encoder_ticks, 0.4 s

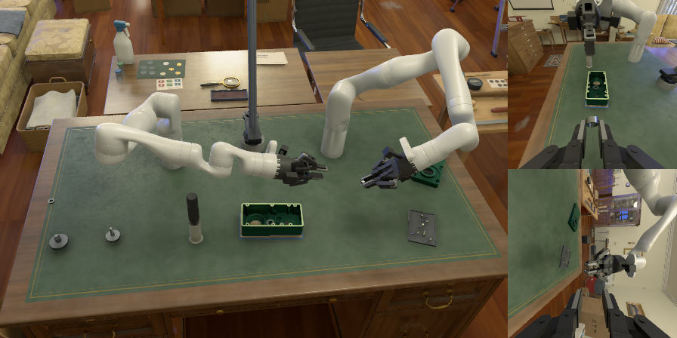R joints -18 69 -83 103 11 9 152, 467 141 307, 0 96 -26, 0 26 96, 28. L joints -59 48 -54 90 -15 74 111, 475 318 257, -6 -81 -59, -100 8 0, 16. Camera 1457 -208 1349, -70 10 -71, 12 99 2
1839,2835,1099,3224,2174,2154,3776,28,1374,2594,1429,3076,1874,2894,3312,16

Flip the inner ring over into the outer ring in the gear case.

1854,2836,1107,3219,2176,2143,3773,28,1323,2659,1376,3152,1761,2837,3352,11
